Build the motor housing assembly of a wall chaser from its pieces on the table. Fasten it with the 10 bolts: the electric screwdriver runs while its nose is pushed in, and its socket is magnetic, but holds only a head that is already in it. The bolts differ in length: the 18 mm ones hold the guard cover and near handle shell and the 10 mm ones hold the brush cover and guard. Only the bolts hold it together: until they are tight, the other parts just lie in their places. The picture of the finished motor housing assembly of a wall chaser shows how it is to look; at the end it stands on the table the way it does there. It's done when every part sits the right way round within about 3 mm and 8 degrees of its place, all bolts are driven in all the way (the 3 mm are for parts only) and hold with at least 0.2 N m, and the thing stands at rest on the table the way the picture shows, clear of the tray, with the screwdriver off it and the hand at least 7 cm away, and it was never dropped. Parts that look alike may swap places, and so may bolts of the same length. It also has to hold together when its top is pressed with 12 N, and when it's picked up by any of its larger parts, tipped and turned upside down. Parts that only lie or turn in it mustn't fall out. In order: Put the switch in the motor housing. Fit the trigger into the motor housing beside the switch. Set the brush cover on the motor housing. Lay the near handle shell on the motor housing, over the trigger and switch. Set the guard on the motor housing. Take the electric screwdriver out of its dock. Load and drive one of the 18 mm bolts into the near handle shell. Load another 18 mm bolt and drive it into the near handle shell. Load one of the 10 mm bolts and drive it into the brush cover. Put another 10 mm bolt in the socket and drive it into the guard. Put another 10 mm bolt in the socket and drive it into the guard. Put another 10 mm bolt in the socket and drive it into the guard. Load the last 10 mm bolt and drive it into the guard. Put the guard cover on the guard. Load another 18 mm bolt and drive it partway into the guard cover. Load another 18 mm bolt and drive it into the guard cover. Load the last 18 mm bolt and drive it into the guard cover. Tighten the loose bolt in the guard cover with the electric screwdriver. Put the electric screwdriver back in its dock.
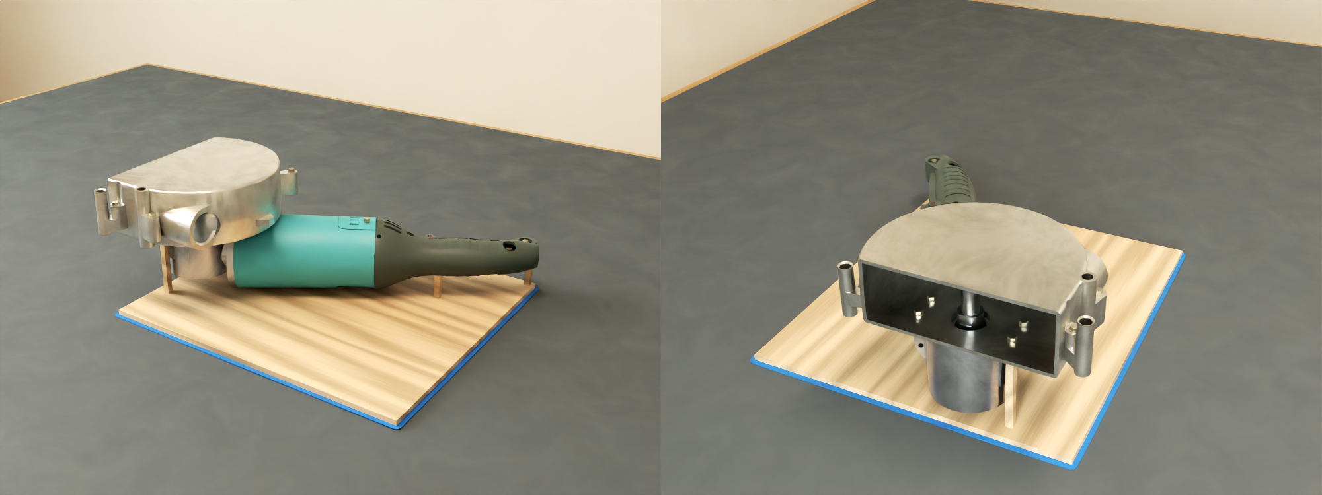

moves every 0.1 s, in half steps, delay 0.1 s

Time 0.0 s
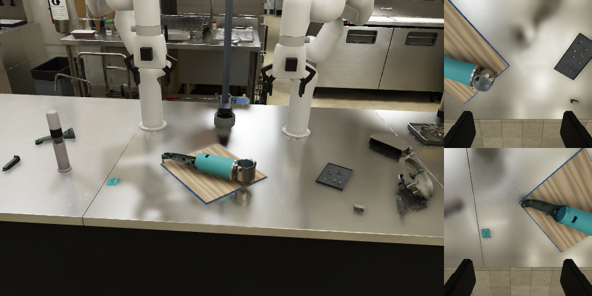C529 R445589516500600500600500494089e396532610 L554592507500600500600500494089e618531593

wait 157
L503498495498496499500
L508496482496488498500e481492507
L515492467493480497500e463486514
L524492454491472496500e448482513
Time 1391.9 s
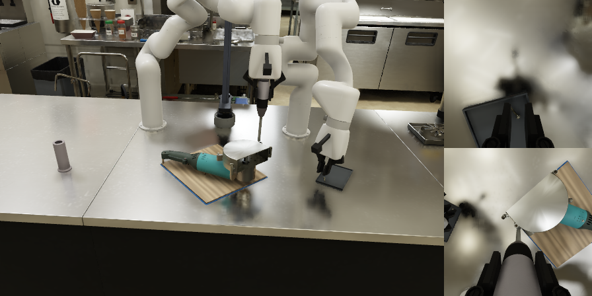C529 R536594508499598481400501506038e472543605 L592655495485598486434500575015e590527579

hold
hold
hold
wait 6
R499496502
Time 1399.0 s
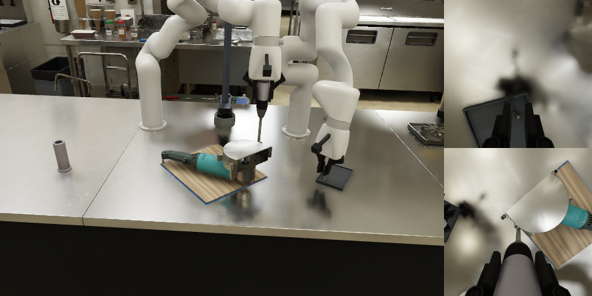C529 R536595508499598481400501506038e472543605 L592655495485598486434500575015e590527579

R500508500
R500508500
R499508502
R500498500
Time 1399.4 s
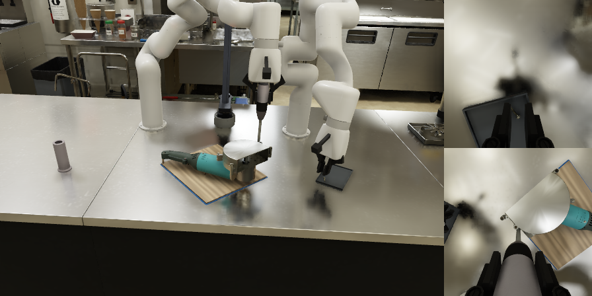C529 R536596508499598481400500506038e472543605 L592655495485598486434500575015e590527579

hold
R500498500
hold
hold
hold
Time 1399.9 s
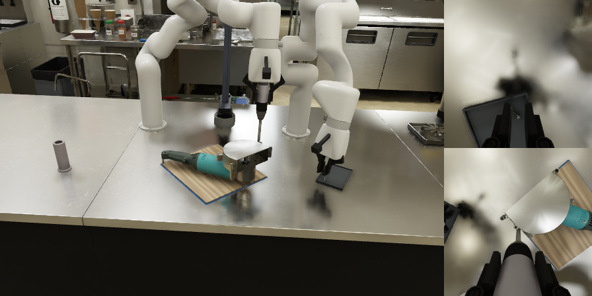C529 R536596508499598481400501506038e472543605 L592655495485598486434500575015e590527579

hold
hold
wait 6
R502498501
hold
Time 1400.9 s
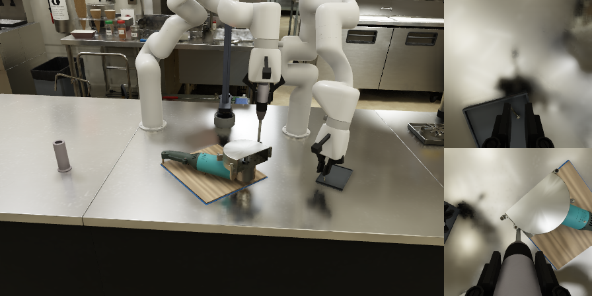C529 R536596508499598481400500506038e472543605 L592655495485598486434500575015e590527579

R500500500
R497502501
R497506501
R499508502
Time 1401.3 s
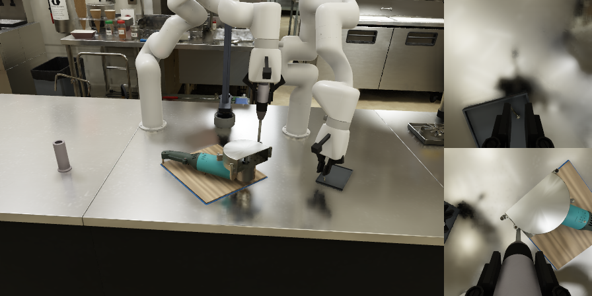C529 R536596508500598481400501506038e472542605 L592655495485598486434500575015e590527579

R499510502
R499510502
hold
R500510500
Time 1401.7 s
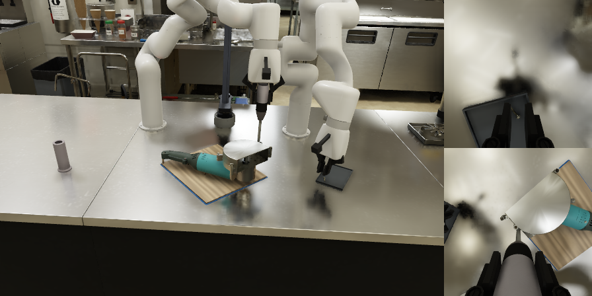C529 R536597508500598481400501506038e472542605 L592655495485598486434500575015e590527579

hold
R499512502
hold
hold
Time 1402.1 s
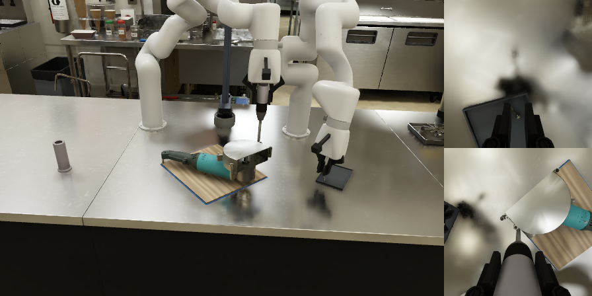C529 R535597508500598481400501506038e472542605 L592655495485598486434500575015e590527579

hold
hold
hold
hold
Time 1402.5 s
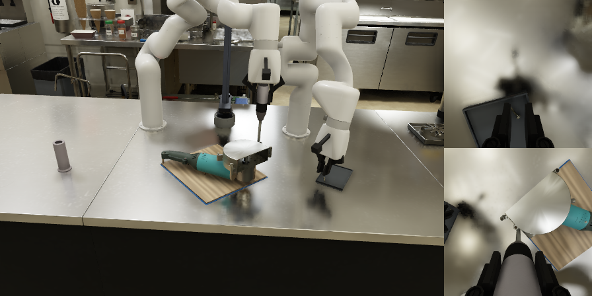C529 R536597508500598481400501506038e472542605 L592655495485598486434500575015e590527579

hold
hold
hold
hold
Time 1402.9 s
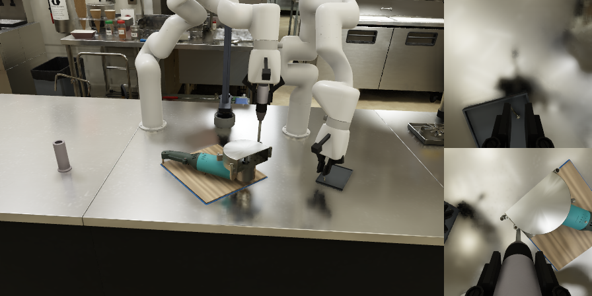C529 R536597508500598481400501506038e472542605 L592655495485598486434500575015e590527579

hold
hold
hold
hold
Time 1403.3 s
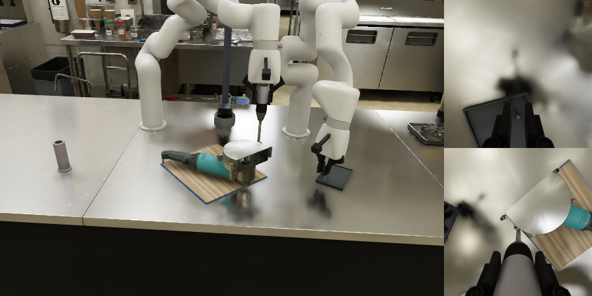C529 R536597508500598481400501506038e472542605 L592655495485598486434500575015e590527579

hold
hold
hold
hold
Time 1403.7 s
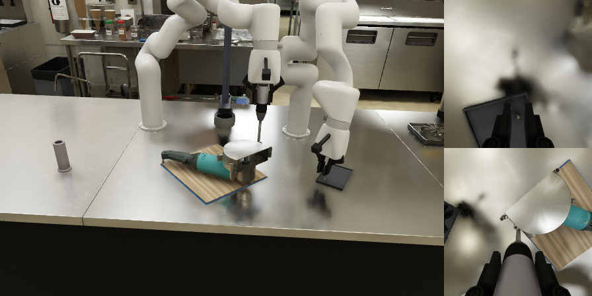C529 R536598508500598481400501506038e472542605 L592655495485598486434500575015e590527579

hold
hold
hold
hold
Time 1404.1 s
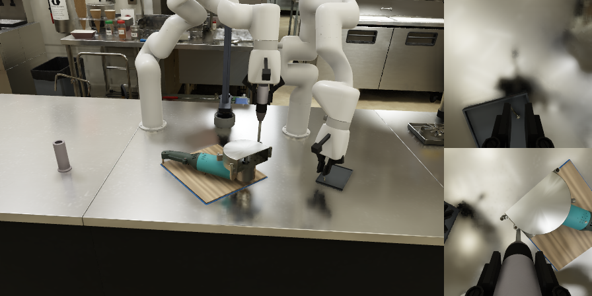C529 R536598508500598481400501506038e472542605 L592655495485598486434500575015e590527579

hold
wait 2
R499510502
R499512502
hold
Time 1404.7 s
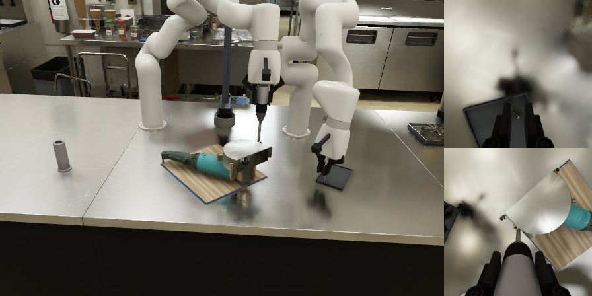C529 R536598508500598481400501506038e472542605 L592655495485598486434500575015e590527579

R499512502
hold
R499512502
R499512502
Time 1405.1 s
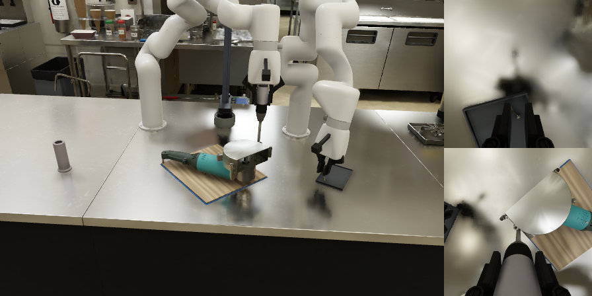C529 R536598508500598481400501506038e472542605 L592655495485598486434500575015e590527579

hold
R499512502
hold
R499514502
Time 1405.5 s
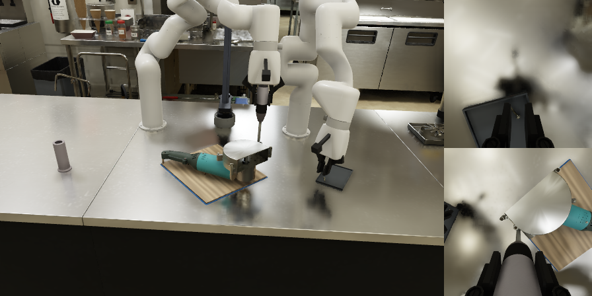C529 R536598508500598481400501506038e472543605 L592655495485598486434500575015e590527579

hold
hold
hold
hold
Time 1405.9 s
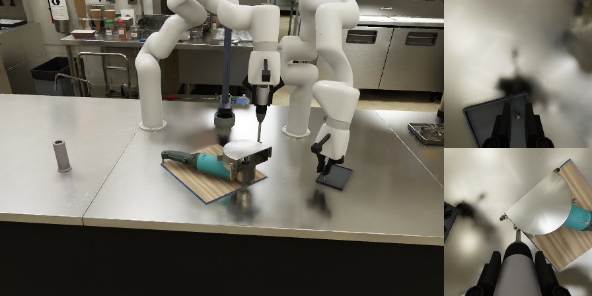C529 R535599508500598481400501506038e472543605 L592655495485598486434500575015e590527579

hold
R499512502
R499514502
hold
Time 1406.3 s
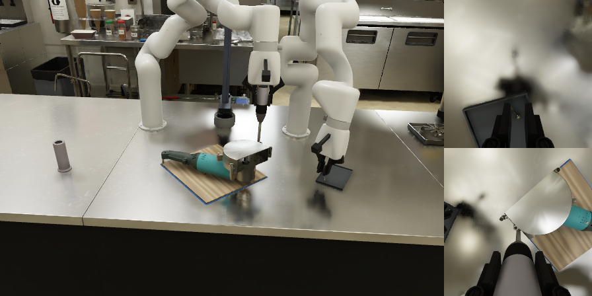C529 R535599508500598481400501506038e472543606 L592655495485598486434500575015e590527579

hold
hold
hold
hold
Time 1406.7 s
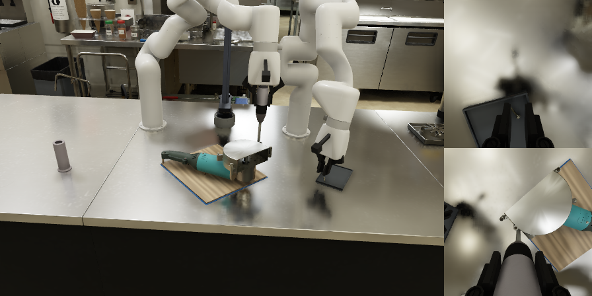C529 R535599508500598481400501506038e472543606 L592655495485598486434500575015e590527579

hold
R499514502
hold
hold
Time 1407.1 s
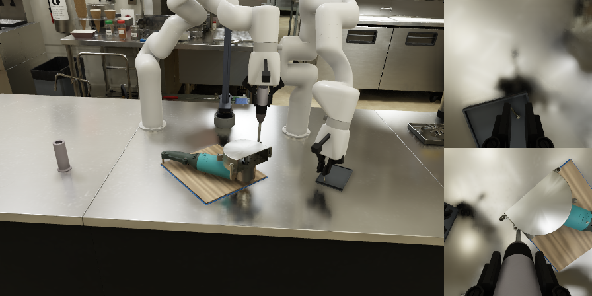C529 R535599508500598481400501506038e472543606 L592655495485598486434500575015e590527579

hold
hold
hold
hold
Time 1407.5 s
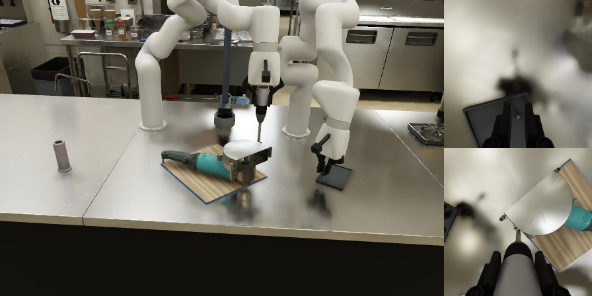C529 R536599508500598481400501505038e472542606 L592655495485598486434500575015e590527579

hold
hold
R499514502
hold
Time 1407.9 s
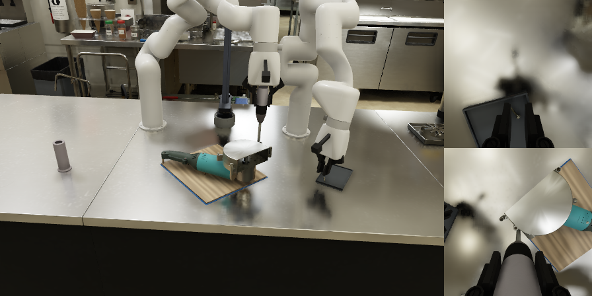C529 R535599508500598481400501506038e472543606 L592655495485598486434500575015e590527579

hold
hold
hold
hold
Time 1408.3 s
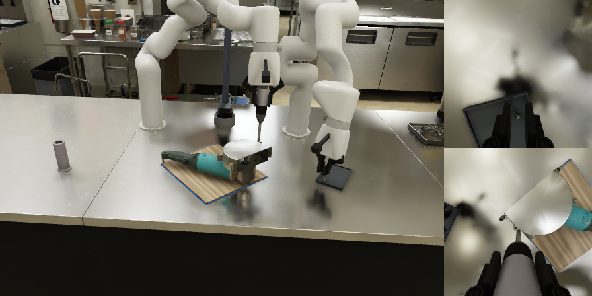C529 R535599508500598481400501506038e472543606 L592655495485598486434500575015e590527579

hold
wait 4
Re380432389
hold
R509500504498496499500
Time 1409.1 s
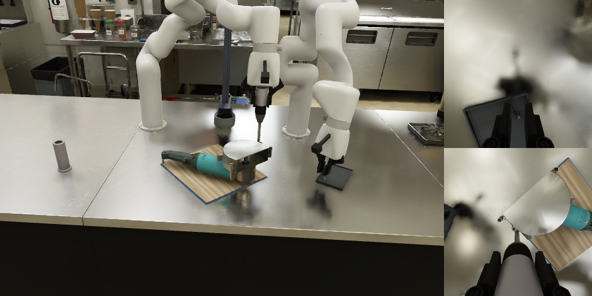C529 R535599507500598482400501507038e470541603 L592655495485598486434500575015e590527579

hold
hold
hold
hold
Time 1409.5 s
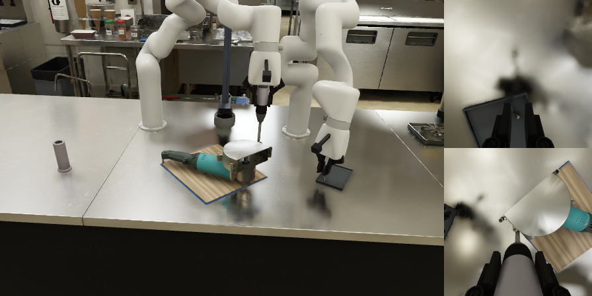C529 R535598507499598481400500505038e470541603 L592655495485598486434500575015e590527579

hold
hold
hold
hold
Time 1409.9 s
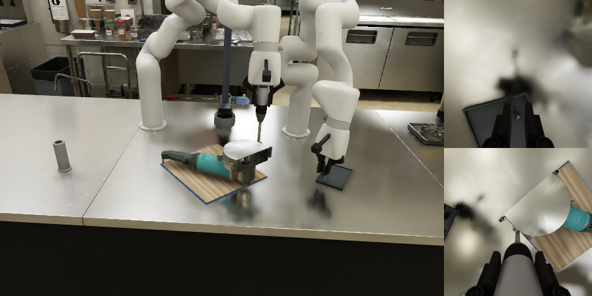C529 R535599507499598481400500505038e470541603 L592655495485598486434500575015e590527579

hold
hold
hold
hold
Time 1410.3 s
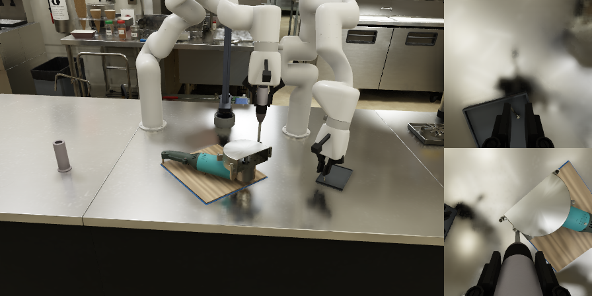C529 R535599507499598481400500505038e470541603 L592655495485598486434500575015e590527579

R505504504
R505502504
R505498504
R505494503
R504488502
R504480502
R503470504
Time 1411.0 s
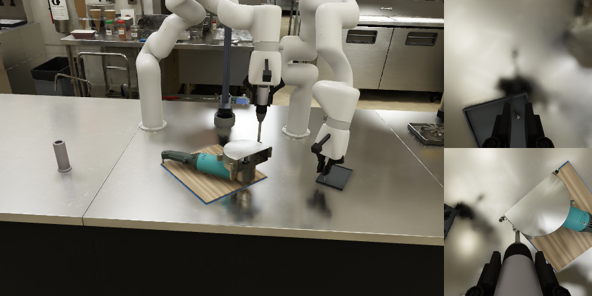C529 R536598507498598481400499505038e470541603 L592655495485598486434500575015e590527579

R502466501
R496472498
R500472500
R502480501
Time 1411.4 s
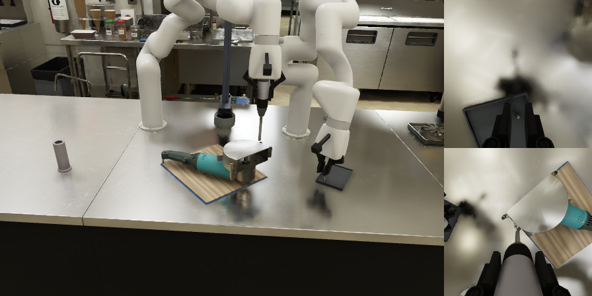C529 R536592508500598482400501505038e469540602 L592655495485598486434500575015e590527579

R500486500
R500492500
hold
hold
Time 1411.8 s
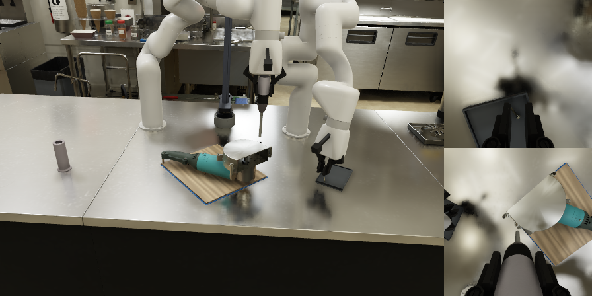C529 R536590508500598482400501505038e469540601 L592655495485598486434500575015e590527579

hold
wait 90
L500504500500500500485
L500506500
L498508499
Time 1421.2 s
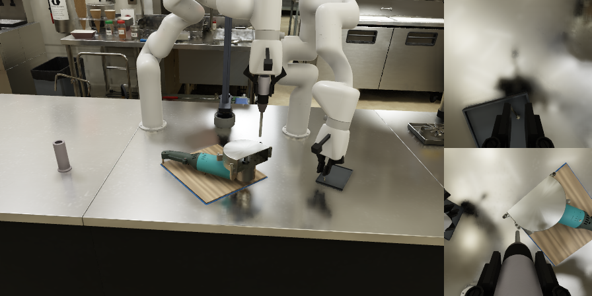C529 R536590508500598482400501505038e469540601 L592656495485598486434500575012e590527578

L498508499
L498510499
L500510500
L500512500
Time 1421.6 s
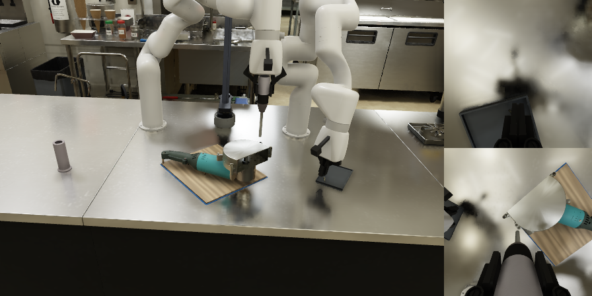C529 R536590508500598482400501505038e469540601 L592658495485598486434500575000e590528576

L500512500
L500510500
L500508500
L500508500
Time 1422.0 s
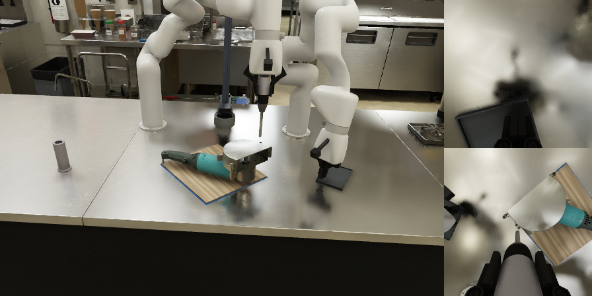C529 R536590508500598482400501505038e469540601 L592660495484598486434500575000e589528574

L500506500
L500504500
L500504500
L500504500
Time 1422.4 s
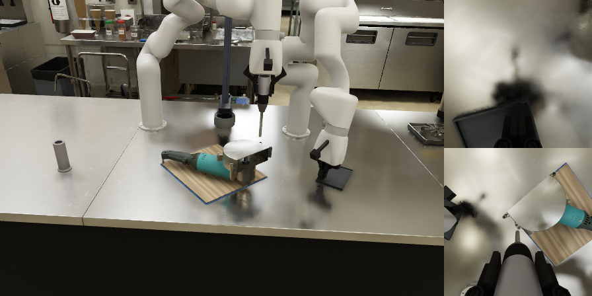C529 R536590508500598482400501505038e469540601 L592661495484598486434500575000e589529573

hold
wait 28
L502500501
L503500504
L506500505
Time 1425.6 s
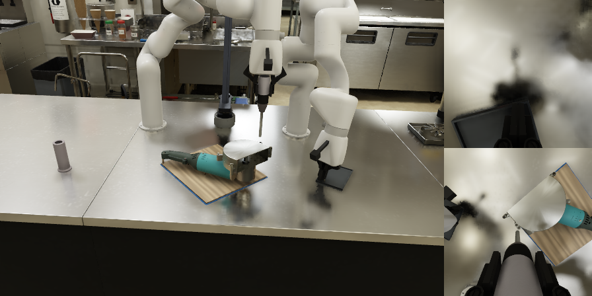C529 R536590508500598482400501505038e469540601 L592661495485598486434500575000e589529573

L506500505
L509500509
L510500511
L513498510
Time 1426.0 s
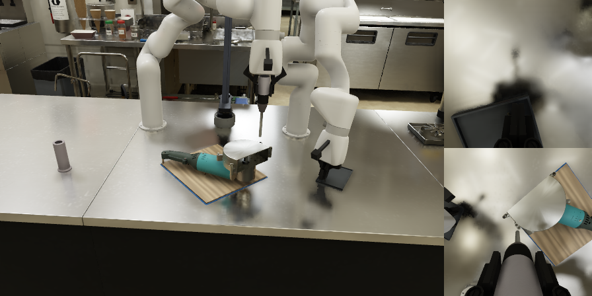C529 R536590508500598482400501505038e469540601 L594661497485598486434500575000e590528574

L510492507
L508486506500498500500
L505480504503498499540
L510470507505494498540
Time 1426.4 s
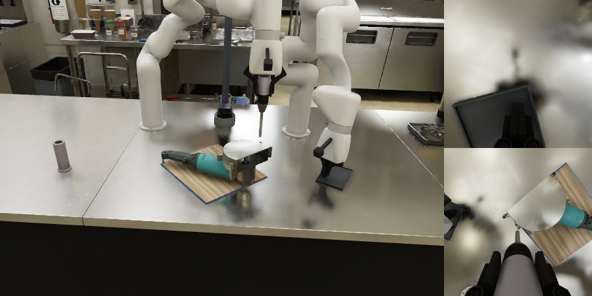C529 R536590508500598482400501505038e469540601 L596659498485598486433500574000e590527578

L518460508507488494540
L531450514511482492540
L536448521516478490540
L544448520515476487540
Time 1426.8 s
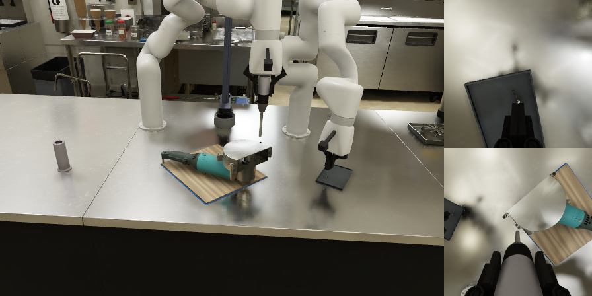C529 R536590508500598482400501505038e469540601 L600651501490599491426499568000e592526588

L537454520515478487540
L528464515511484490540
L519474511508488493540
L510490507505494498537
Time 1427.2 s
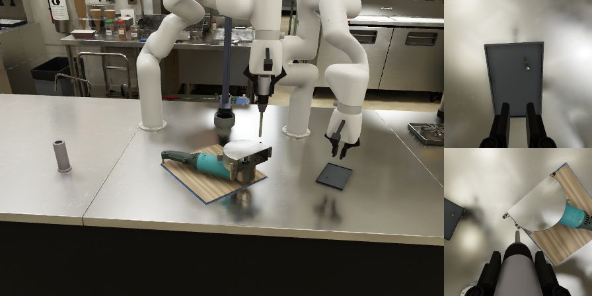C529 R536590508500598482400501505038e469540601 L607642505499600499417500556027e592526594

hold
hold
L500500500501500498500
L500500500
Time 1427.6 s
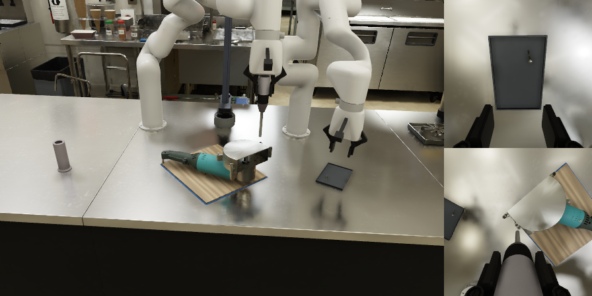C529 R536590508500598482400501505038e469540601 L608641505500600500416500555060e592526594

hold
hold
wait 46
L498500499500496500500
L498500499499490502500
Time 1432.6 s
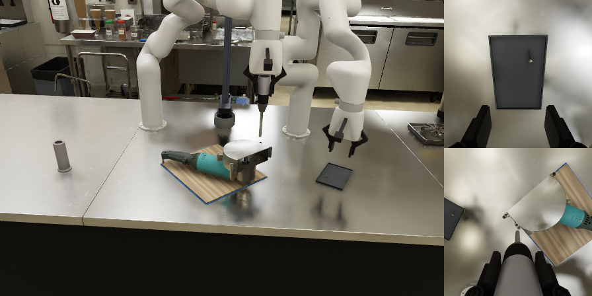C529 R536590508500598482400501505038e469540601 L608641505500600500416500555060e592526594

L496502498499486502500
L498502499498480499500
L495504496498474499500
L495504496499468502500
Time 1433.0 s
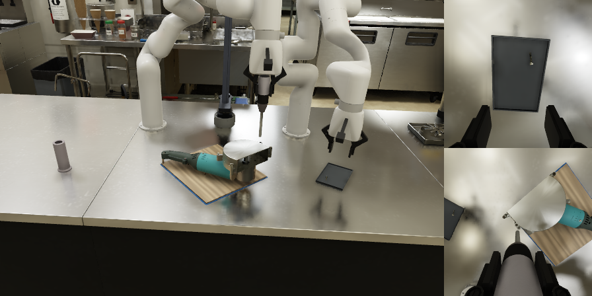C529 R536590508500598482400501505038e469540601 L608642505500600499410500544060e591526594

L495504496499462502500
L494504495497456501500
L492504494496452503500
L492506494498448504500
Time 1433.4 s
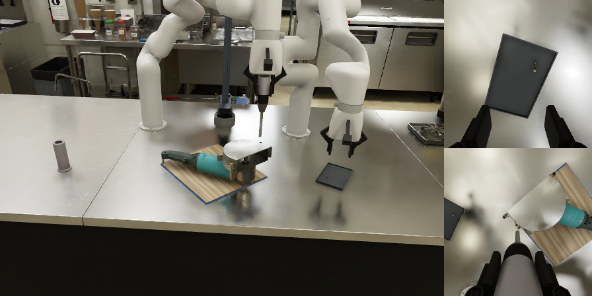C529 R536590508500598482400501505038e469540601 L606643504499600498401500517060e591526593

L494506493498444504500
L491506491498440504500
L493504492496438503500
L492506494498434504500
